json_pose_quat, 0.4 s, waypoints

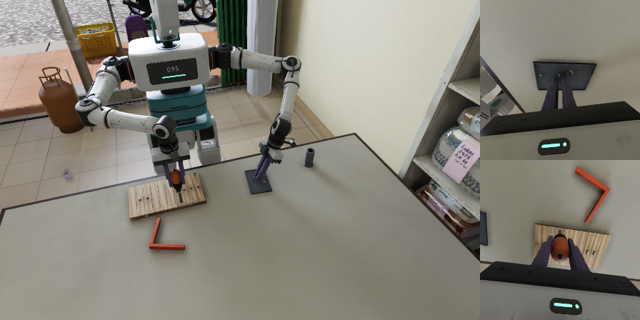R 521 -68 912, 0 0 -100, 4 -100 0, 38. L 453 289 785, 5 -40 -92, 99 12 0, 9. Base. Camera 1398 -36 1761, -73 18 -66, 26 97 -2
{"right": {"position": [0.521, -0.068, 0.912], "rotation": [0.000, -1.000, -0.018, -0.001], "gripper": 0.038}, "left": {"position": [0.453, 0.289, 0.785], "rotation": [0.153, 0.647, 0.734, -0.136], "gripper": 0.009}, "base": [0.000, 0.000, 0.000]}

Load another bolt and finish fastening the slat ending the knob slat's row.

{"right": {"position": [0.520, -0.068, 0.909], "rotation": [0.000, -1.000, -0.018, 0.003], "gripper": 0.028}, "left": {"position": [0.454, 0.290, 0.780], "rotation": [0.156, 0.647, 0.734, -0.136], "gripper": 0.010}}
